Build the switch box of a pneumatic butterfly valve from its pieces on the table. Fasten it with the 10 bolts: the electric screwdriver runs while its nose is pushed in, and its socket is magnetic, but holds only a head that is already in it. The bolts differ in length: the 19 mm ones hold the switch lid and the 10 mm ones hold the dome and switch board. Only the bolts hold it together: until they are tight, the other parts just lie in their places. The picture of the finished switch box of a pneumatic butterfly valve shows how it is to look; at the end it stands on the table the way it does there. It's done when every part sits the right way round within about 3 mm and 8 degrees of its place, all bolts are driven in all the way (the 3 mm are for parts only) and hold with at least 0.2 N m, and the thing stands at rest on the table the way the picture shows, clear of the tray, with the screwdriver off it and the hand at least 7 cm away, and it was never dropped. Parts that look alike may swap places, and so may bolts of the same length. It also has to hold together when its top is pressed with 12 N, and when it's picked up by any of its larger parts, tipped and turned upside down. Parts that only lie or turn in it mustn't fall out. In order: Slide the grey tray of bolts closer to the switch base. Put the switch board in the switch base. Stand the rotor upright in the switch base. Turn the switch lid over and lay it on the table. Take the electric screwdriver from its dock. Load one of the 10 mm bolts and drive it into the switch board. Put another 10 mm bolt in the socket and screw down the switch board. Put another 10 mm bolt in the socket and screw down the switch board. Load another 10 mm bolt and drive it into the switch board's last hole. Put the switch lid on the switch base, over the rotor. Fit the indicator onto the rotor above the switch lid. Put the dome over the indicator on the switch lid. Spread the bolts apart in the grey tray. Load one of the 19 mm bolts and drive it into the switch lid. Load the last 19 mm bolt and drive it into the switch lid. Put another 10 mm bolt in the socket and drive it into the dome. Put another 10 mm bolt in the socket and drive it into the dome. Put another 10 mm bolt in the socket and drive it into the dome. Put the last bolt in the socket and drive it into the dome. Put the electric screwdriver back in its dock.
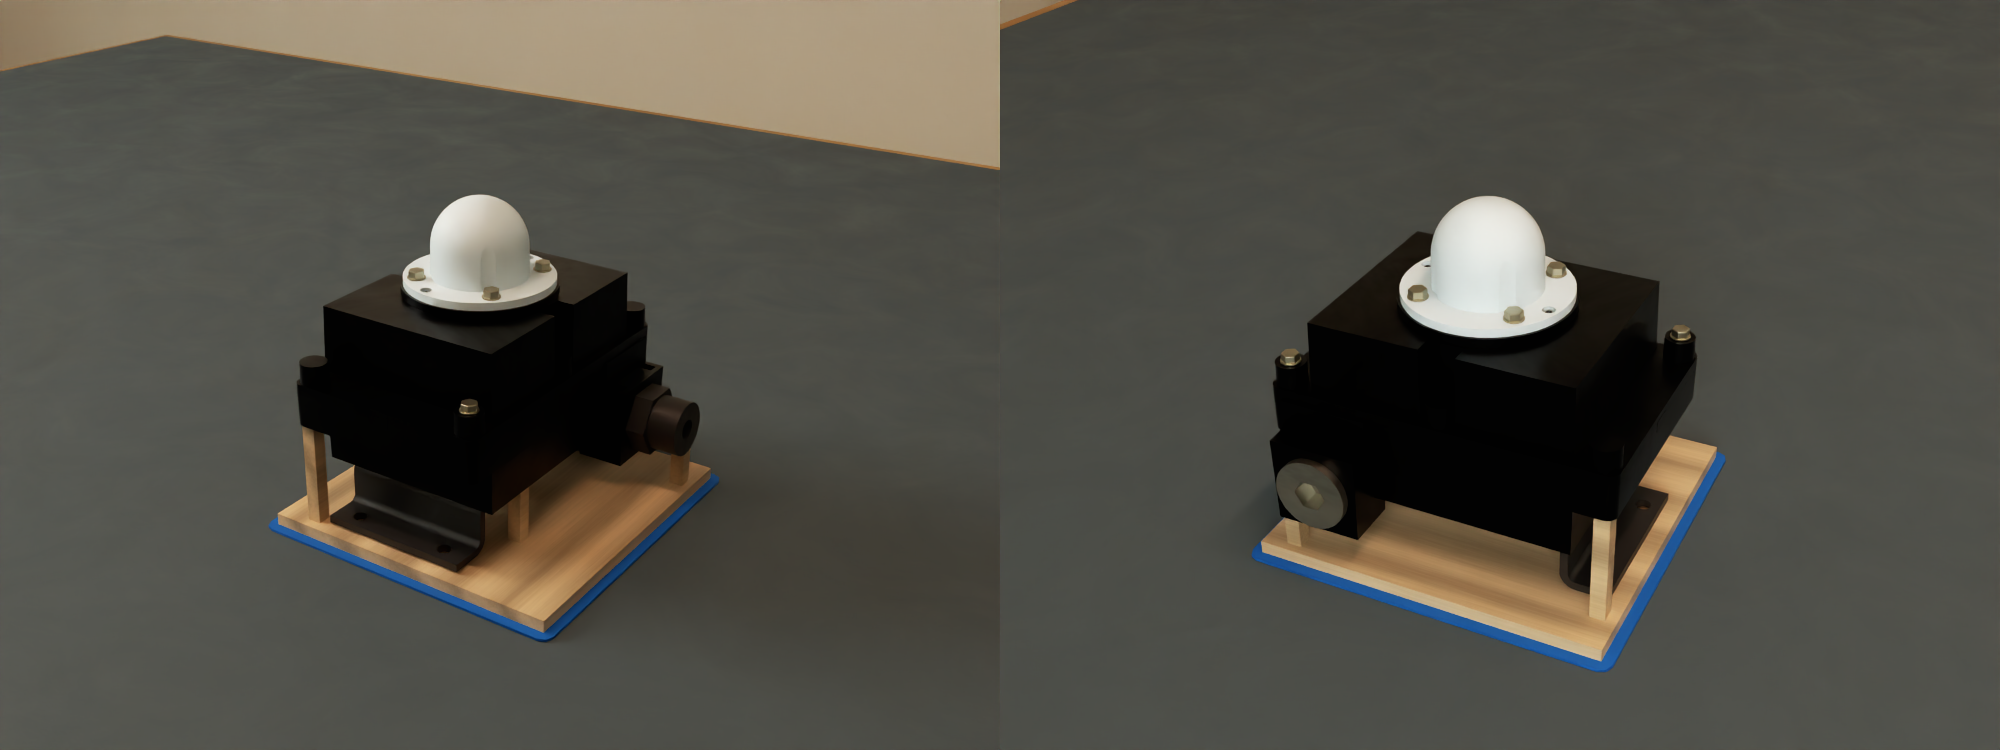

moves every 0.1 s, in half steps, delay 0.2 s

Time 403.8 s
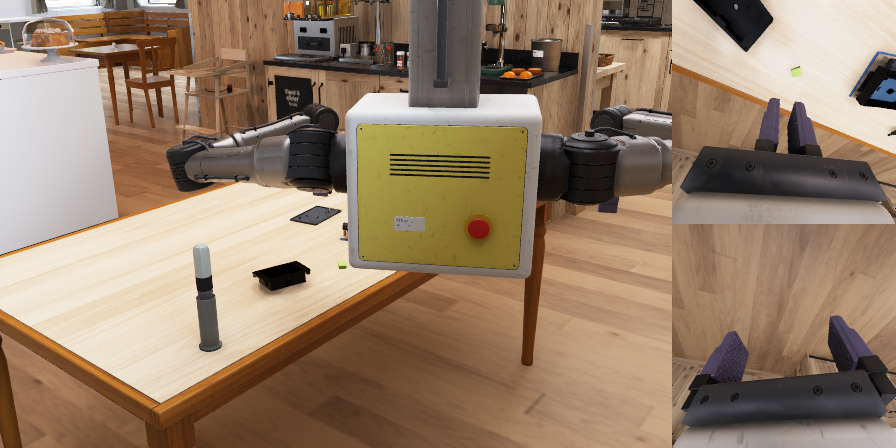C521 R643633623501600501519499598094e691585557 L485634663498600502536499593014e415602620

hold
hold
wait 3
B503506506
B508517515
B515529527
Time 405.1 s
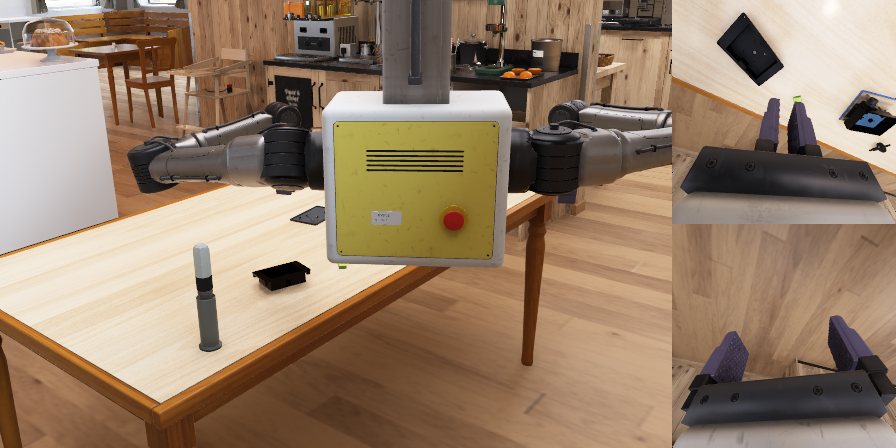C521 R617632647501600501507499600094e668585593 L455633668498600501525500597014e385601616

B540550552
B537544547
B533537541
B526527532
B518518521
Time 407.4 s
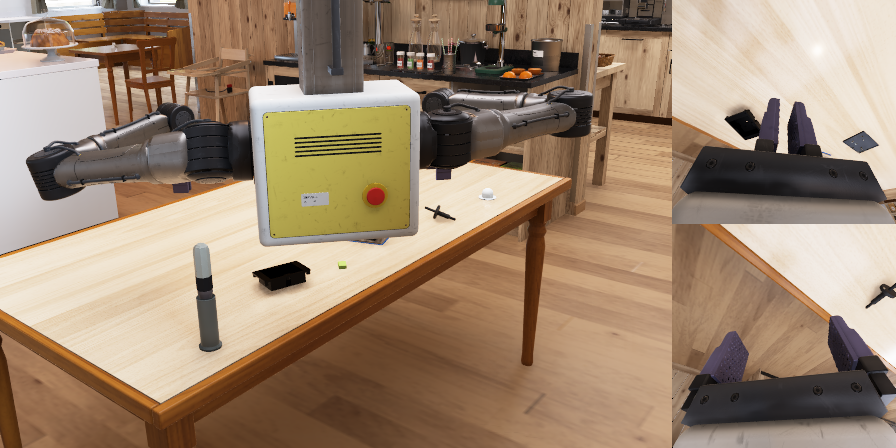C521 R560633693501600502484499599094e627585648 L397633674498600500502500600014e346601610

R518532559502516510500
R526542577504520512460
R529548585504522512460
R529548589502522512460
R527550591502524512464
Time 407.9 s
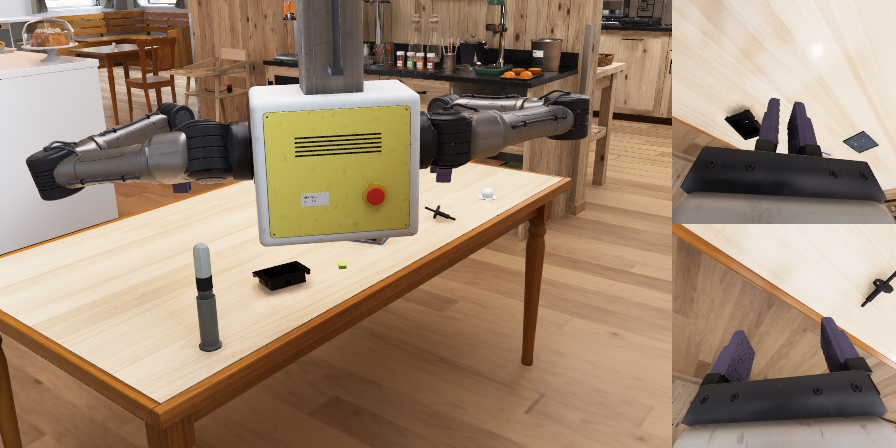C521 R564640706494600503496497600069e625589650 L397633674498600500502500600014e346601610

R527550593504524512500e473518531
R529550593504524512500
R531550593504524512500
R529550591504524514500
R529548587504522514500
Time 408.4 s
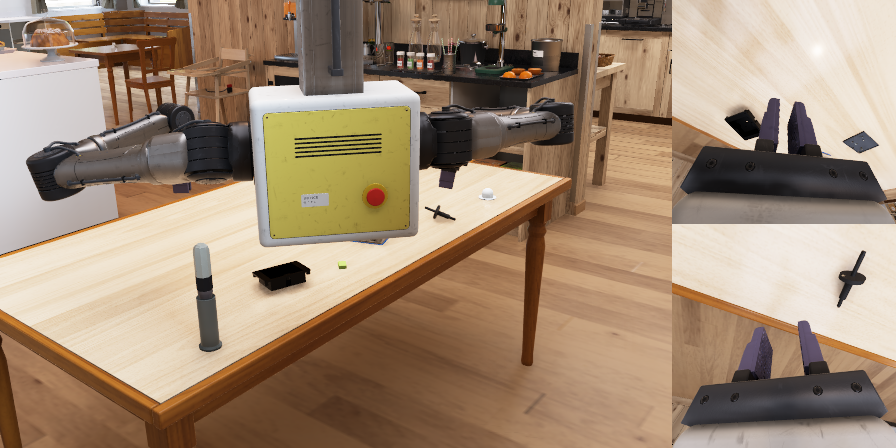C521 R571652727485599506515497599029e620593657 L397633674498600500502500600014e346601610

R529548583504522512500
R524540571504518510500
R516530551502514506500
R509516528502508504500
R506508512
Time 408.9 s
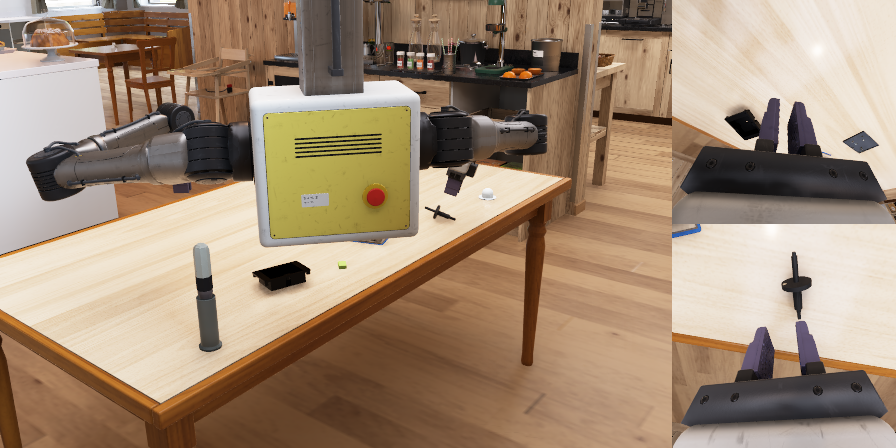C521 R578664750475596511535498594028e605603668 L397633674498600500502500600014e346601610

hold
hold
hold
hold
hold
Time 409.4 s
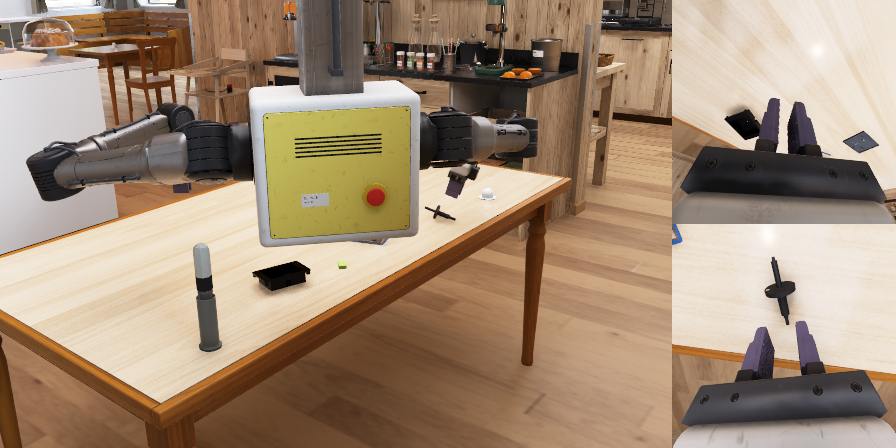C521 R579666752474596513537498593028e604604669 L397633674498600500502500600014e346601610

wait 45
R498504500
R496512502
R492524504
R490536504500498500500
R488540504
R492532506500498498500e480510509
R494520504
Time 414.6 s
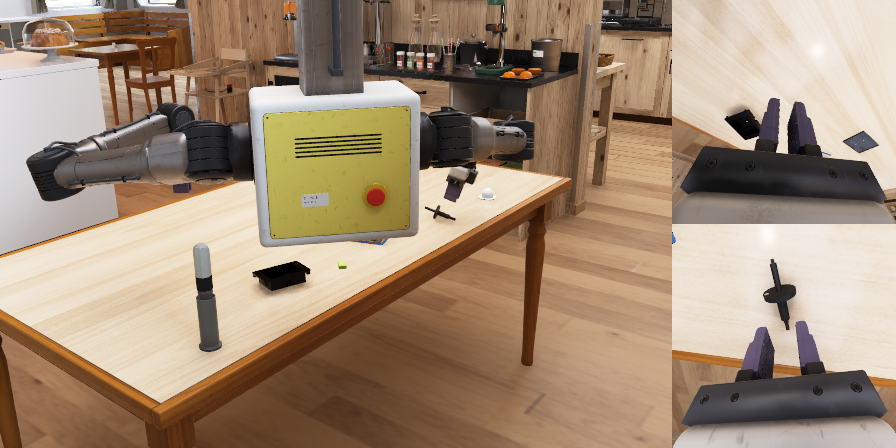C521 R578670753474596512536498593028e602606670 L397633674498600500502500600014e346601610

hold
hold
hold
hold
hold
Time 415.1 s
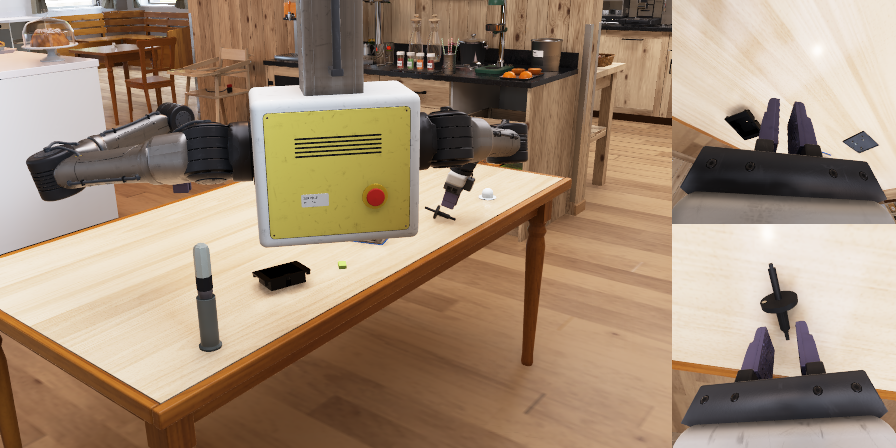C521 R577675753475596512536498593028e599608672 L397633674498600500502500600014e346601610

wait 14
R500502500
R498508502
R494516502
R488526502
R486534504
R490534504
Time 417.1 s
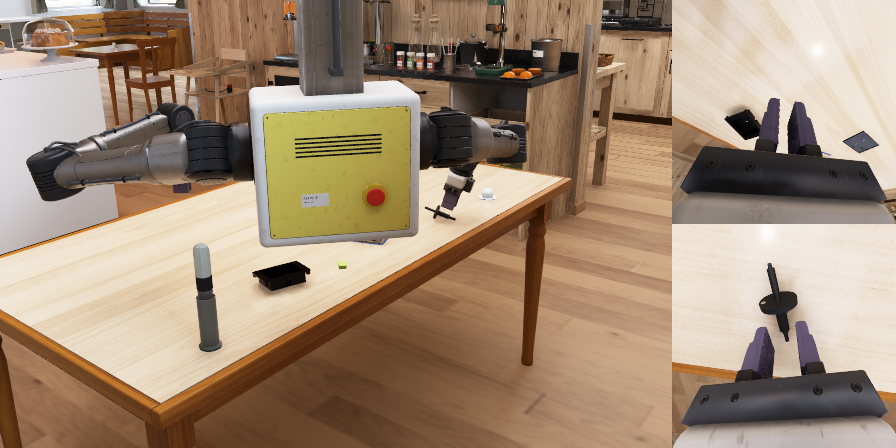C521 R576676754475596512536498593028e598608672 L397633674498600500502500600014e346601610

R494528502
R496520502
R496512502
R496508502
R498504500
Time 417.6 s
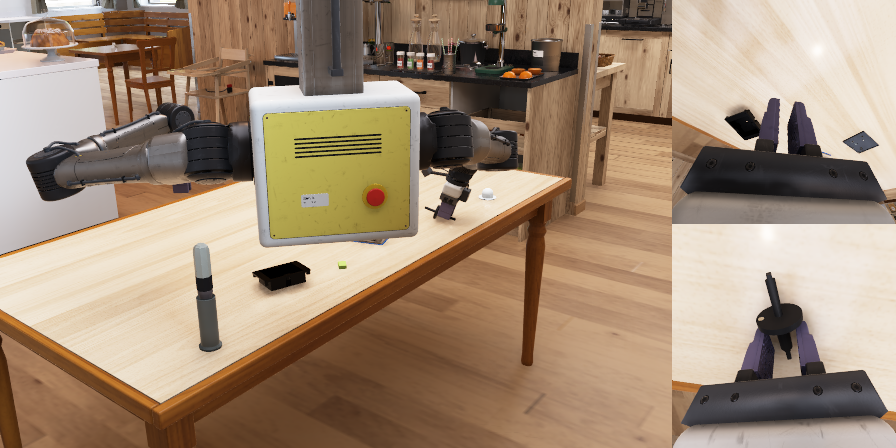C521 R574684754475596512536498593028e593613673 L397633674498600500502500600014e346601610

hold
R500500500500500502472
hold
R500500500500500500500
hold
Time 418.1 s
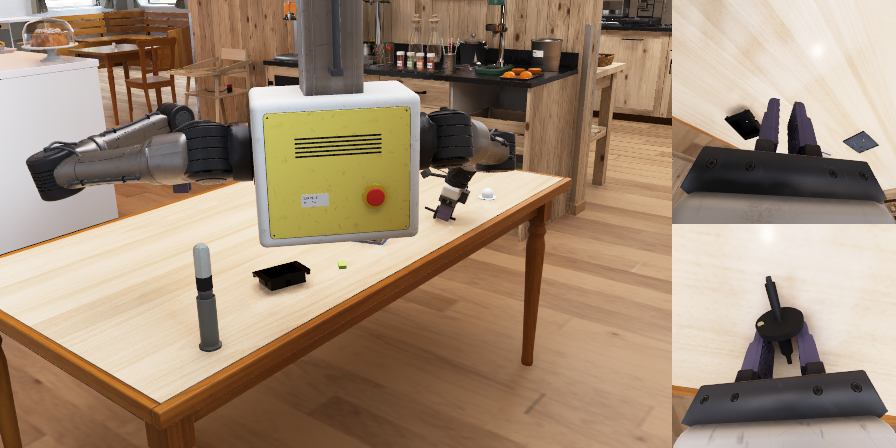C521 R573685754474596512536498593028e592613674 L397633674498600500502500600014e346601610

hold
hold
hold
hold
hold
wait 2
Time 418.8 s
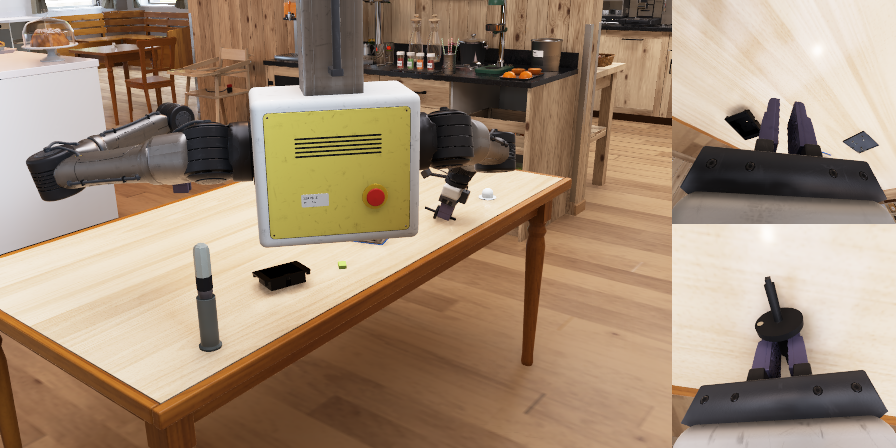C521 R573685754474596512536498593012e592613674 L397633674498600500502500600014e346601610

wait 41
R500498500 L500498500
R500488500e498484500 L500488500e500484500
R500472500e498468500 L500472500e500470500
R500456502e498454500 L500456502e500454500
R500448500e498446500 L500448502e500446500
R500438500e498438500 L500438500e500436500
R500432500e498432500 L500434498e500432498
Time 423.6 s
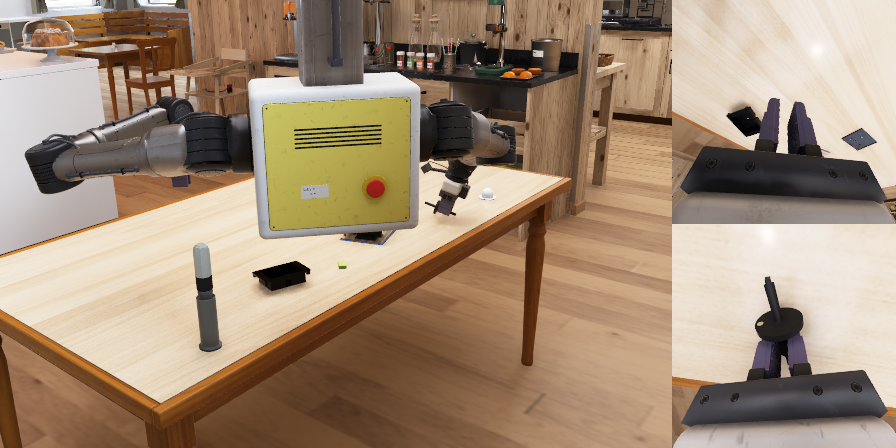C521 R573678754474596512536498593012e592605674 L397627675498600500502500600014e346593610

R500430500e496430498 L500432500e502432498
R500434498e492434498 L500436500e502434498
R500442498e488442498 L500442500e504442498
R500454498e486454496 L500452500e504452496
R500468498e484468495 L500468500e504466496
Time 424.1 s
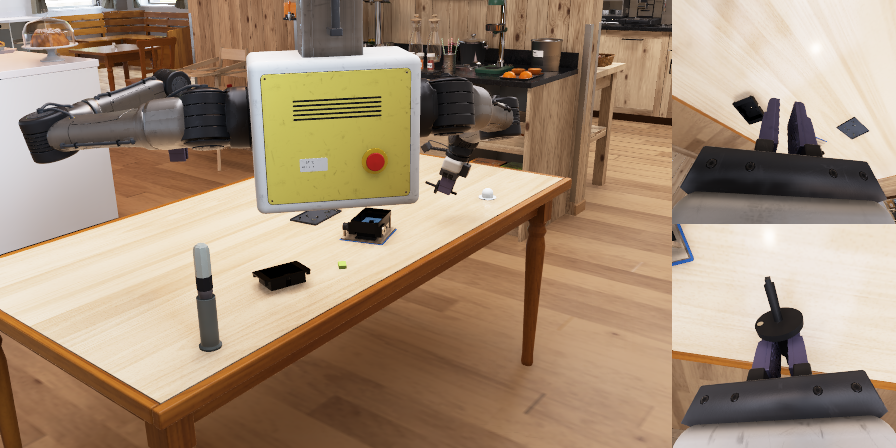C521 R573663755474596512535498593012e594591674 L397611674498600500502500600014e346579610

R500484498e486482496 L500484500
R500496498 Le504496498
hold
hold
hold
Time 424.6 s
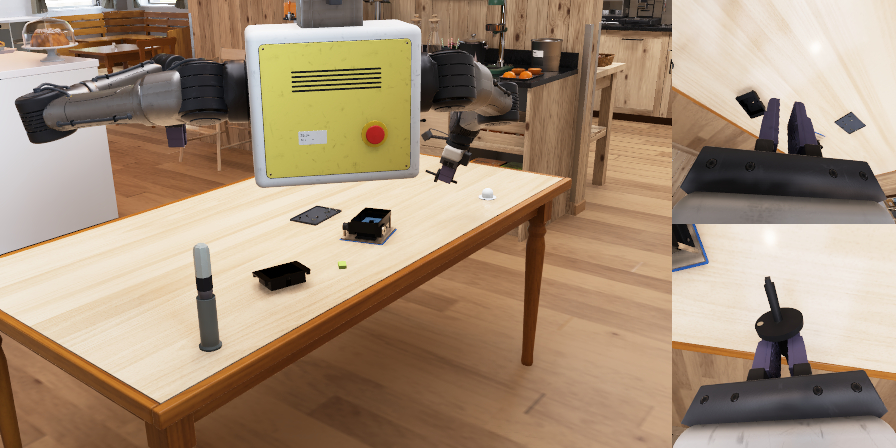C521 R573656754474596512536498593012e592584674 L397604674498600500502500600014e346571610

hold
hold
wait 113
R492498496502494500500 L504498502500500498504
R482494489506486502500 L510496506500502496500
R461486479512470502500 L516494509500502494500
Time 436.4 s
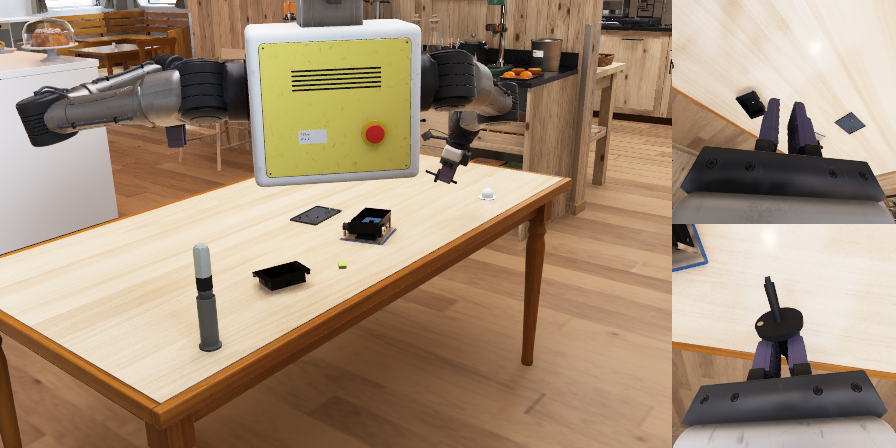C521 R573656754474596512536498593012e592584674 L397604674498600500502500600014e346572610

R437478468518454505500 L518494511500502494500
R417472459522440507500 L524492513498504492500
R409470453526434507500 L535490519498506488500
R407468451530432507500 L545486523498506486500
R405468451532430507500 L549484526499506484500
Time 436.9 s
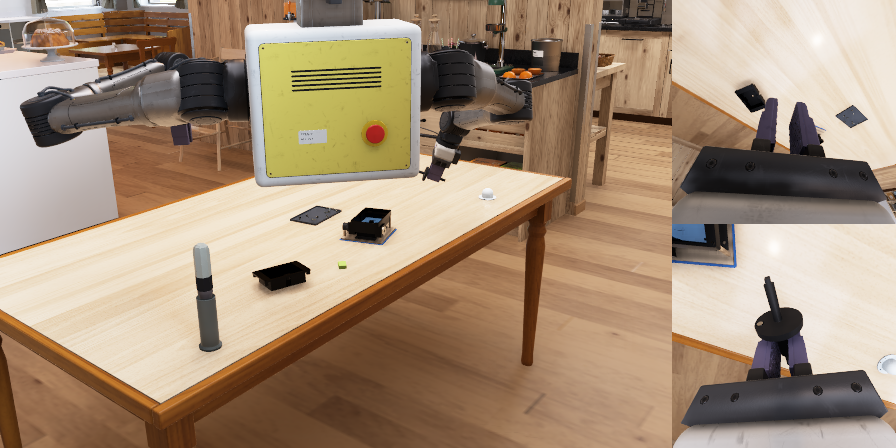C521 R562652748468594515506487599013e600582670 L401603676503600500504500600018e348573613

R405466453534430507500e512496492 L547484526499506482500
R407466453534432505500 L547484526499508482500
R411464451536434505500 L547482526499508482500
R413466451540436505500 L551482526499508482500
R409466451542436505500 L551482528501506482500
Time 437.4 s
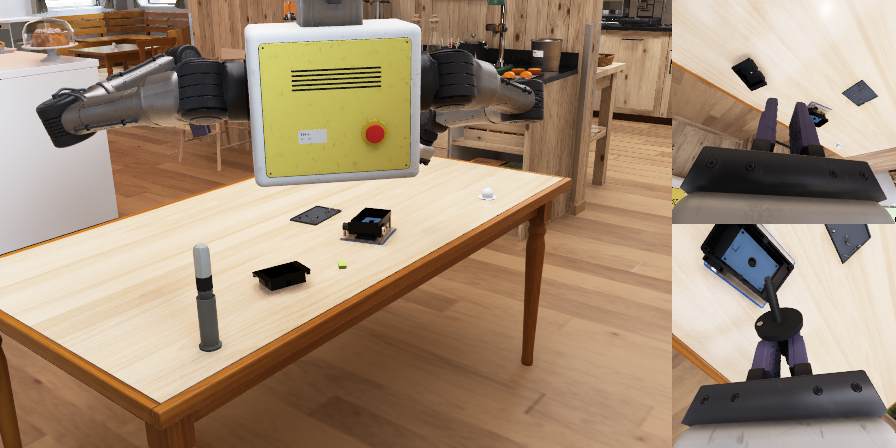C521 R539644736454587517451459577013e605581666 L413599683517599498509501600018e352575622

R407464453542438505500e492500506 L549484528501506482500
R405464453544440505500 L549484530499508482500
R407464453546440505500 L551482530499508482500
R407466451548442504500 L551484528499508482500
R407464451548444504500e473500517 L549488524499506484500
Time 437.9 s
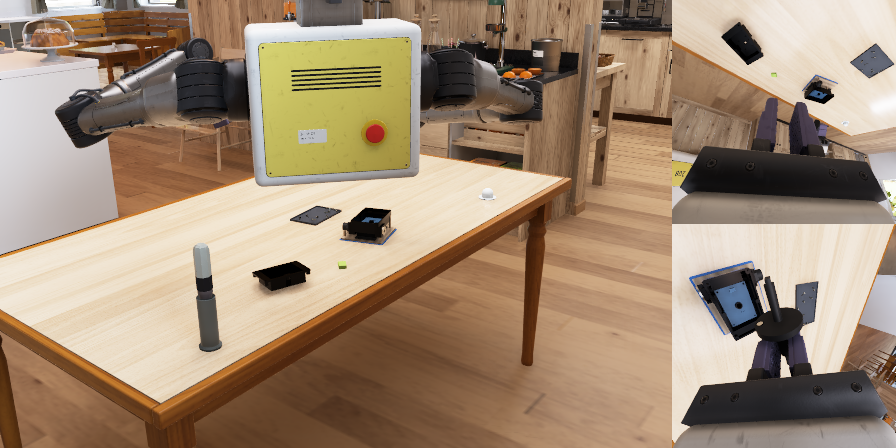C521 R516635725441579518424438521013e604582667 L426594690532595495516500599018e359578632

R406464449550444504500 L547490524499506484500
R408464449552446504500 L549490524499506484500
R408466449554448504500 L545498519498506486500
R406466449556448504500e455500527 L540510511500504490500
R407466451558450504500 L536520505500502492500
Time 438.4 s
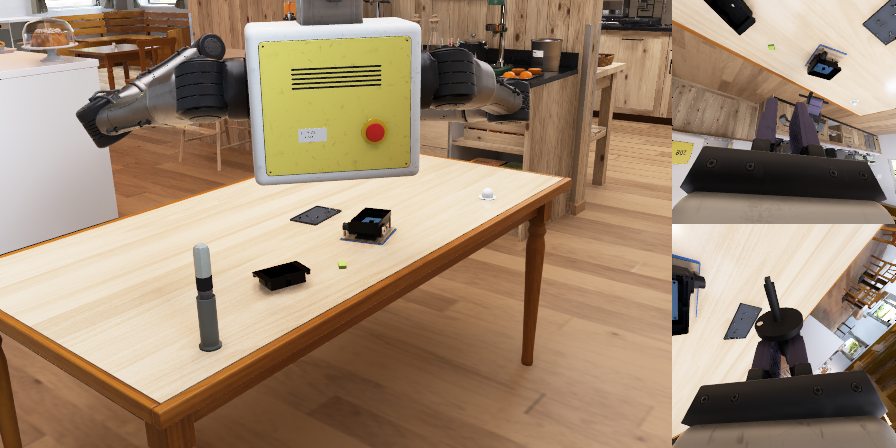C521 R490625712429568518434444450013e595583672 L441591697546588491523498597018e369581642

R407464451558452504500 L534522503500502494500
R411462451558456504500 L528520503500502496500
R415464451556458502500 L520520501
R429472460548466502500 L514518498
R449480472534476501500 L510516496
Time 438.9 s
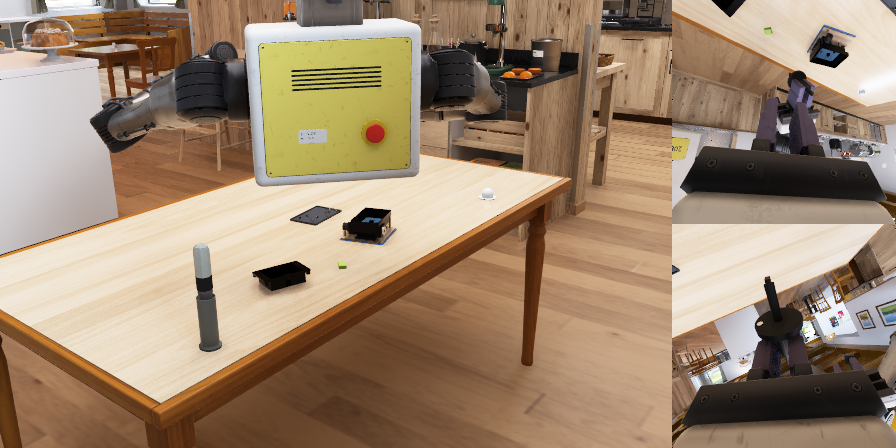C521 R468617702420557518463477410013e584583678 L449595698551585490525497597018e372585644

R472490487520486503500 L508512498
R490496496e492492506
Le496494500
R500498500
L498498500
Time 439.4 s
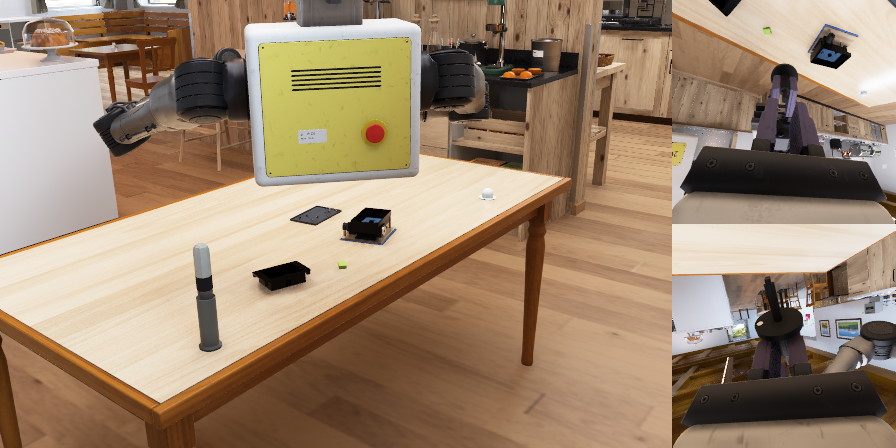C521 R456612696416552517481502402013e576583681 L451598697551585490525497597018e373587644

hold
hold
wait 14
L502504500
L504510498
L508518498
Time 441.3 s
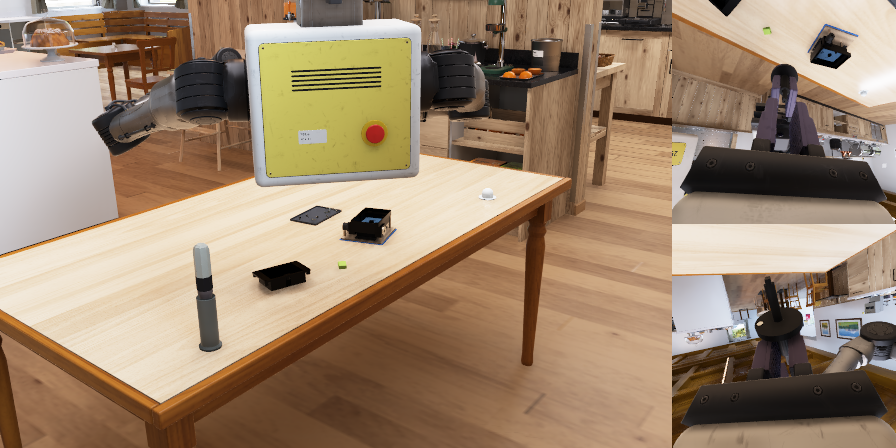C521 R456612696416552517481502402013e576582681 L451598697551585490525497597018e373586644

L514524496
L516526497
L514524496
L510516498
L508510498
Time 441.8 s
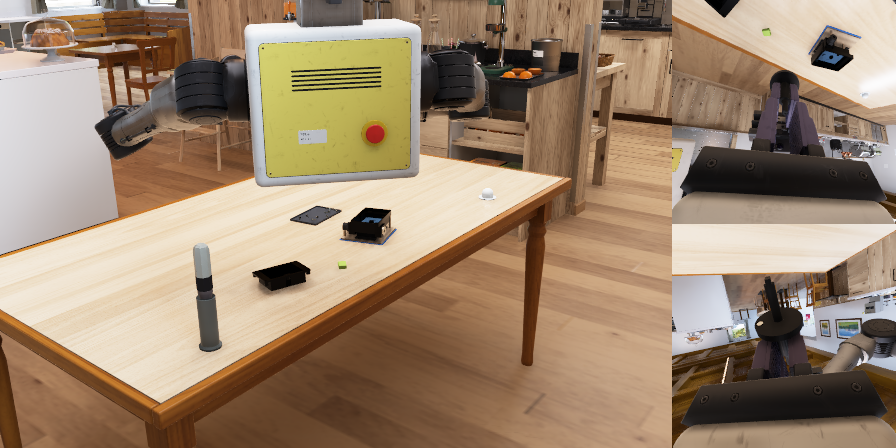C521 R456612696416552517481502402013e576582681 L454604697551585490525497597018e374589644

L504506500
L502504500498500502500
L500500500
L500498500500500500482
hold
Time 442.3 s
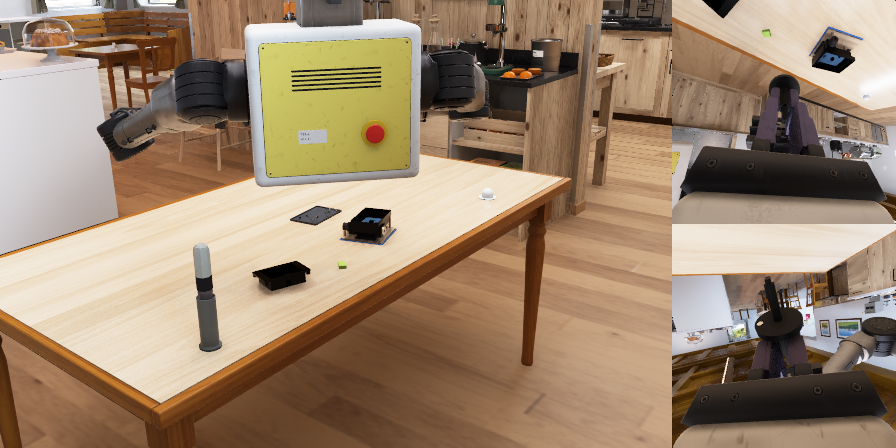C521 R456612696416552517481502402013e576582681 L455606696550586489525498597018e375590644

hold
hold
hold
hold
hold
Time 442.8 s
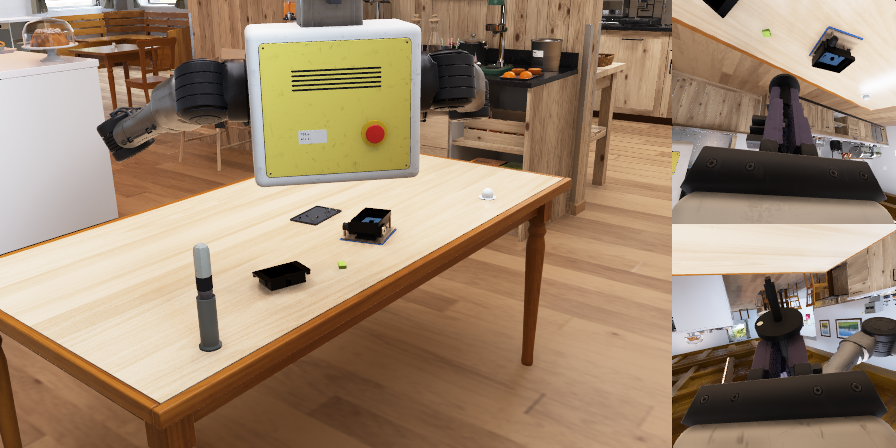C521 R456612696416551517482502402013e576582681 L455605697551586489525497597005e375590644

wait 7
R500500500500500500514
hold
hold
hold
hold
hold
L500500500
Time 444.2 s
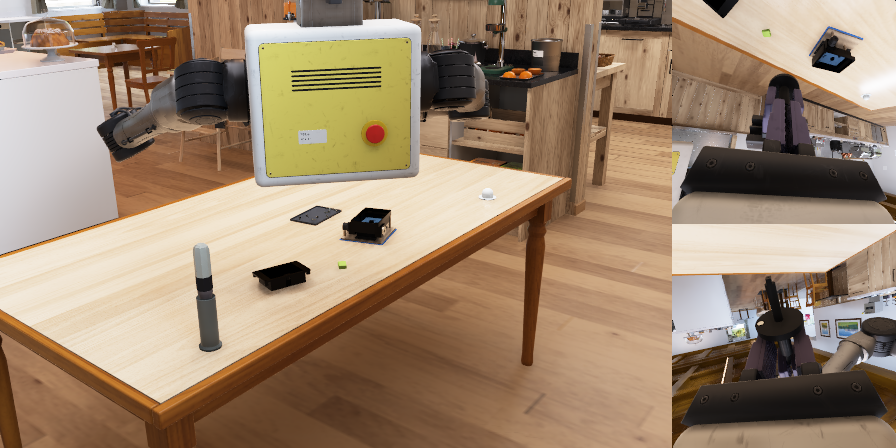C521 R456612696416552517482502402026e576582681 L455605696551586489525498597004e375590644

R508494498
R518488497
R534478495
R546472493
R542474493
R530482493
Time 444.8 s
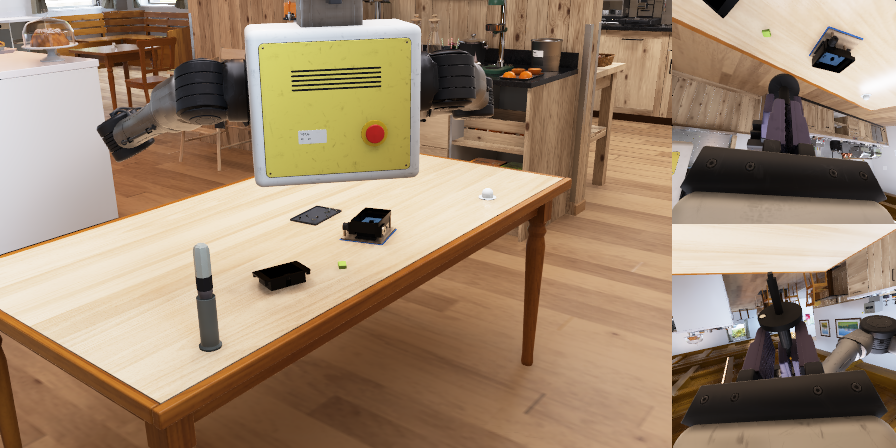C521 R460610695416552517481502402027e579580680 L455605696551586489525497597004e375590644

R514492494
hold
R502500500
hold
hold
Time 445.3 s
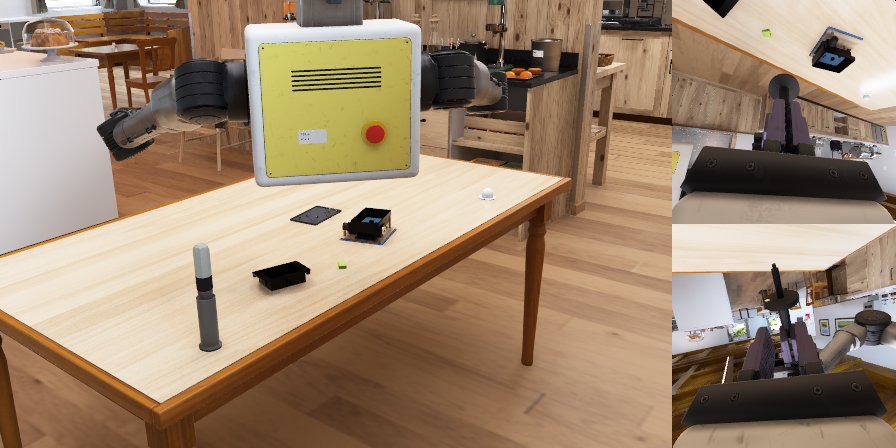C521 R466606694416551517481502402027e586577679 L455605696551586489525498597004e375590644

hold
hold
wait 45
R504500500500500498500
R518500501498500494500
R542500503498500486500
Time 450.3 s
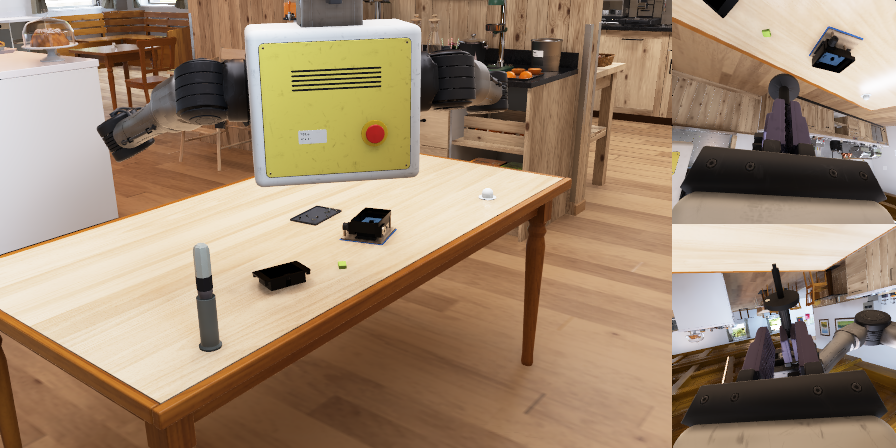C521 R467606694416552517481502402027e586577679 L455605696551586489525497597004e375590644

R574500506497500476500
R600500507493500470500 L504502502502502500500
R616500506491500466500 L512510508506512504500
R620502504491500462500 L525520519514524508500
R622502502491500462500e563446460 L547534535526542513500
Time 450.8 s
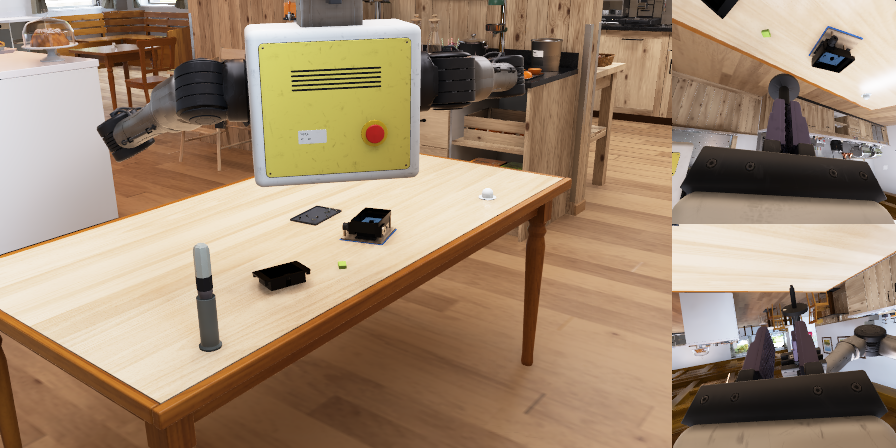C521 R483605695426566515482502402027e595568676 L456606697550586490526497597004e375590644

R622502502491500462500 L565544548534556515500
R624502502491500462500 L574552552535566519500
R626504500491500462500 L574556554535568521500
R624498500493500462500 L574552554531572523500
R626496502491500462500 L574552554529574523500
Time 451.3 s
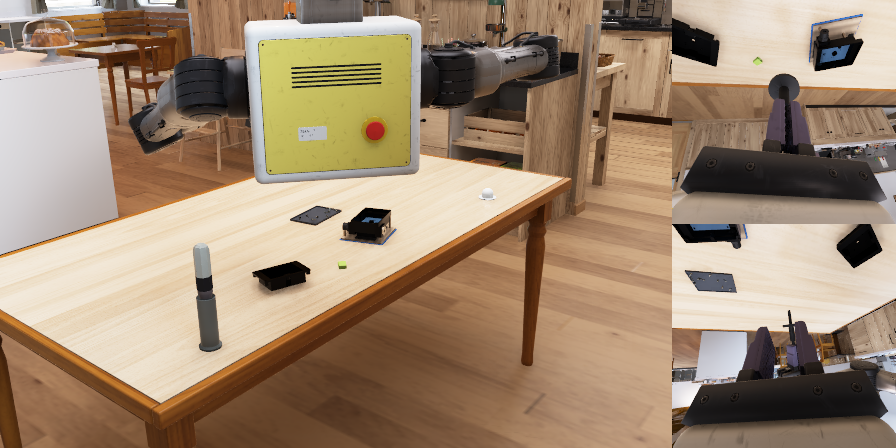C521 R514606695452587509482501402027e611556665 L470616706535594492566482573004e389589655

R626496506491498462500e539476455 L576554556525574523500
R626498506491500462500 L574556556521574523500
R622496506493500462500 L574554554517574525500
R608496505493500466500 L566544550513566522500
R580498505495500474500 L549536540509550518500
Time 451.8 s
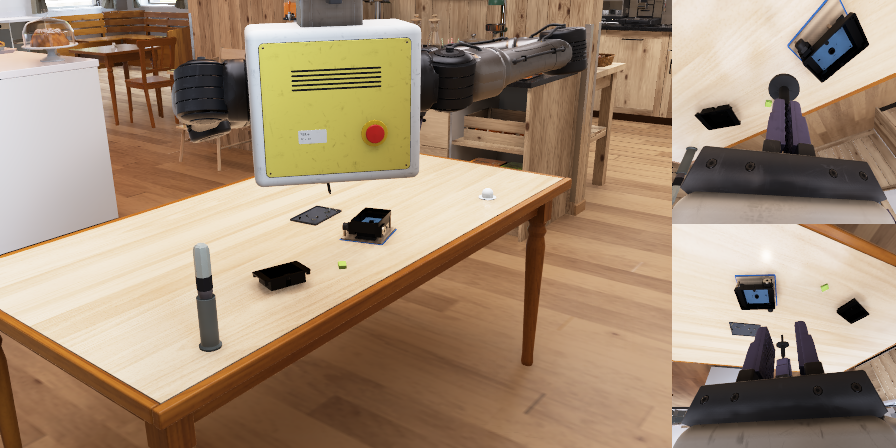C521 R546605696482598503482500402027e623551653 L490630719512599498598488514004e417586667

R550498504497500482500 L529522525508532512500
R522500501 L512512512
hold
hold
hold
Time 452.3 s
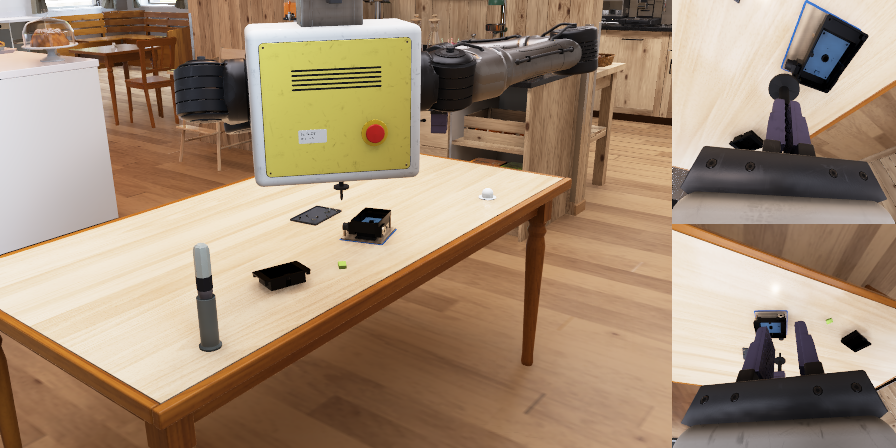C521 R561604696498600499482499402027e627550648 L499637725500600502598500482004e439583669

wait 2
B501501492
B504504475
B508507457
B510509447
B509510448
B507508459
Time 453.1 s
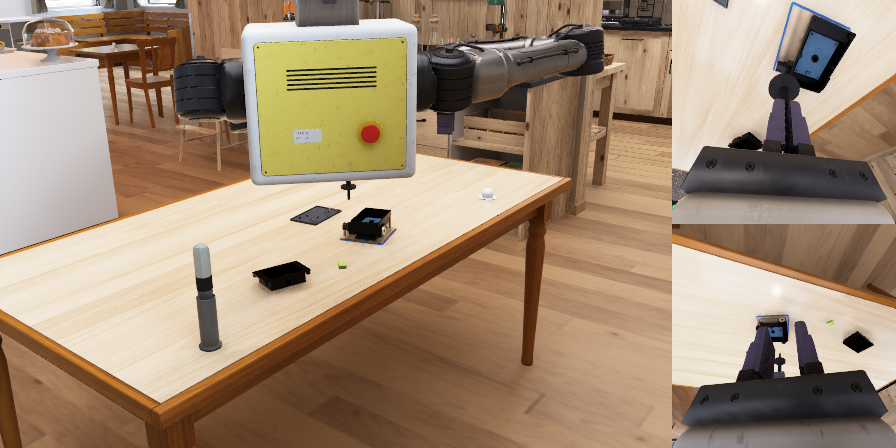C521 R568605692499600500474499403027e631550636 L509637726501600502597500474004e446583676

B504504478
hold
hold
L498500498
hold
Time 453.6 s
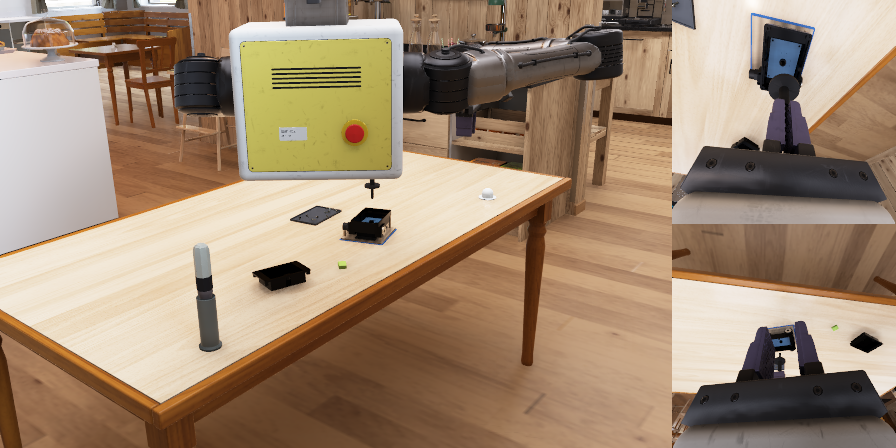C521 R577604686498600500465499406027e633550627 L521637726501600502593500464004e451583681

hold
hold
R500500500
hold
hold
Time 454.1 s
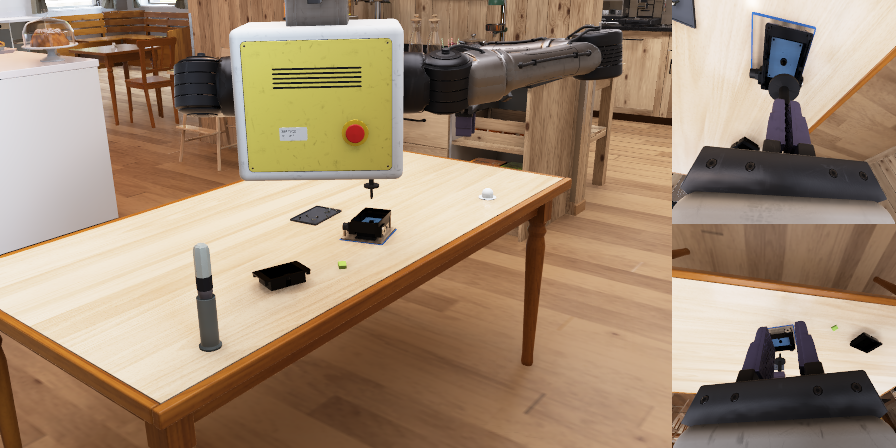C521 R576605686499600500465499406027e633550627 L520637726501600502594500465004e451583681

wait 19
L500502500
L500510500
L498522500
L498538498
L500548498
L502552500
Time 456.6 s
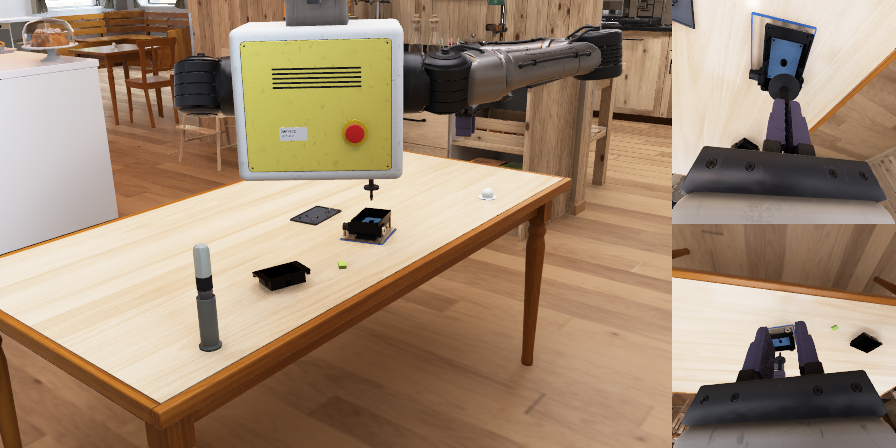C521 R576604686499600500465499406027e633550627 L520639726501600502594500465004e451584681

L502548502500500500500
L500538502
L500528500
L498516498
hold
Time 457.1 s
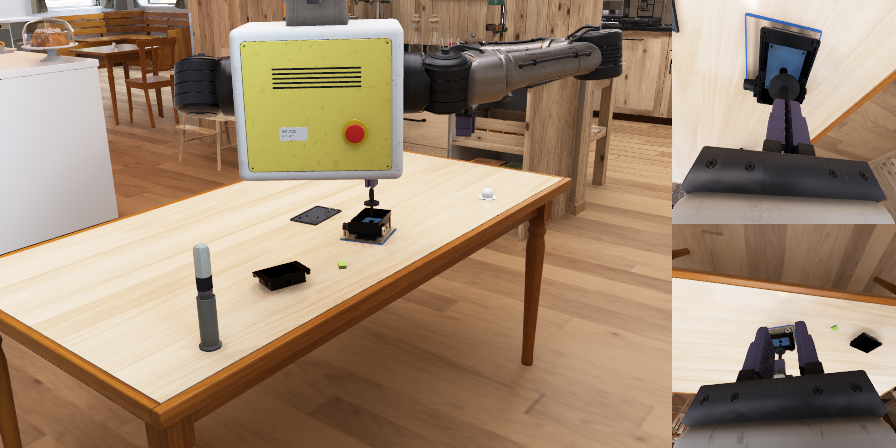C521 R576604686499600500465499406027e633550627 L520651726501600502594500465004e455590678

hold
L500500502
hold
hold
hold
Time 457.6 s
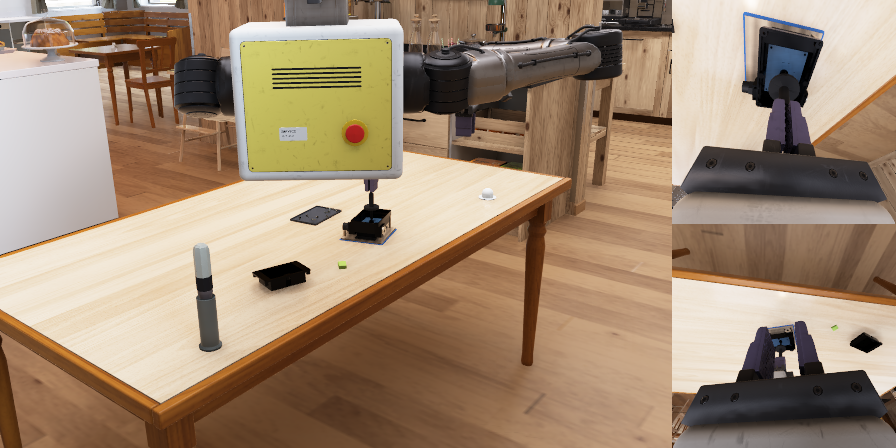C521 R576604686499600500465499406027e633550627 L520653726501600502594500465004e455590678

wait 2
L500504500
L498508500
L498510500
L498510500
L500512500
L500512498
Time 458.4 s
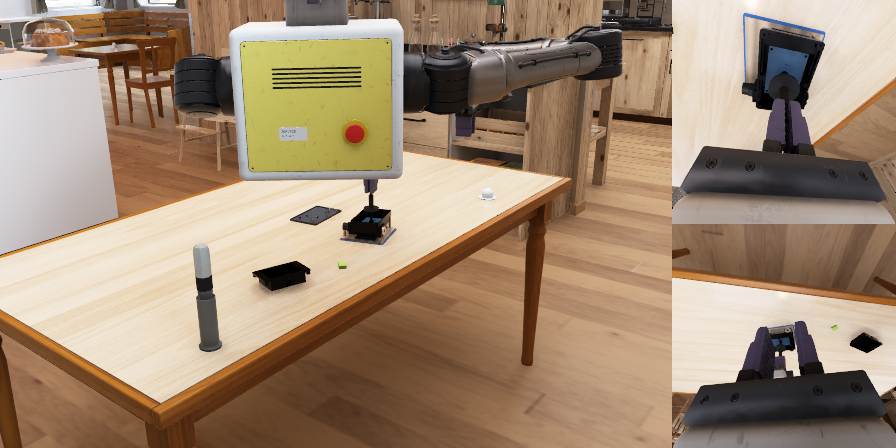C521 R576604686499600500465499406027e633550627 L520655726501600502594500465004e455591677

L500512498
L500512500
L500512500
L500510500
L498510500
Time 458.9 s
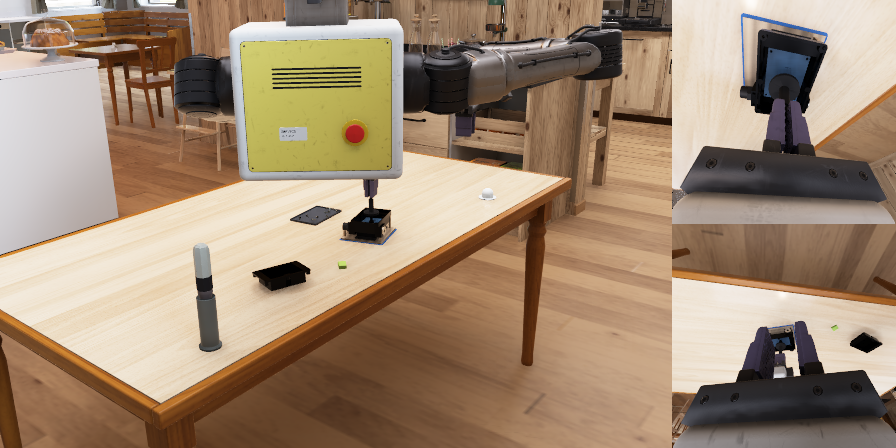C521 R576605686499600500465499406027e633550627 L520657726501600502594500465004e456592676

L500510500
L500512500
L500512500
L500510500
L500510500
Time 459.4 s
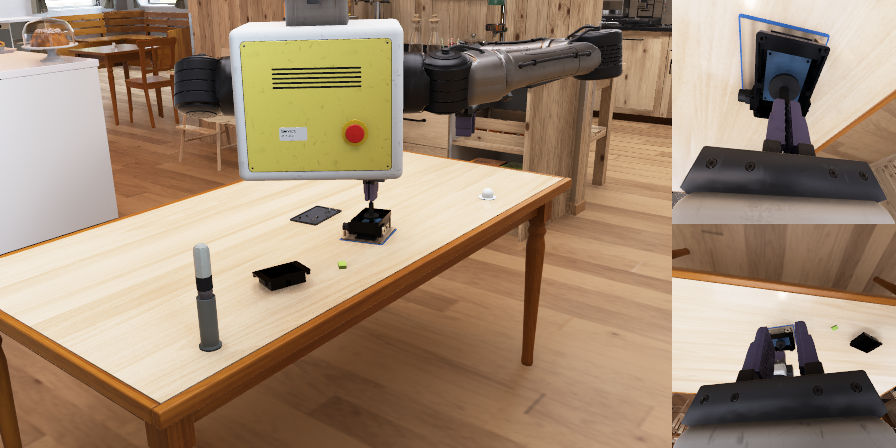C521 R576604686499600500465499406027e633550627 L520660726501600502594500465004e458593675

L500510500
L500510500
L500510500
L500510500
hold
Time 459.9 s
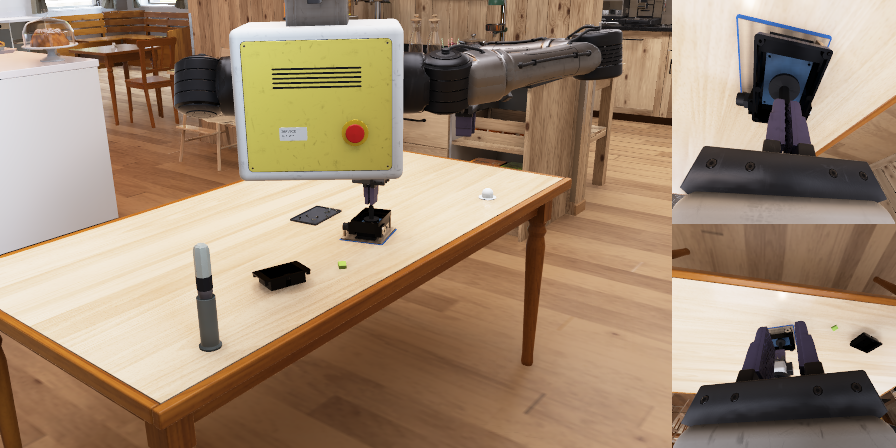C521 R576604686499600500465499406027e633550627 L520662726501600502594500465004e459594674

L500500500
hold
hold
hold
hold
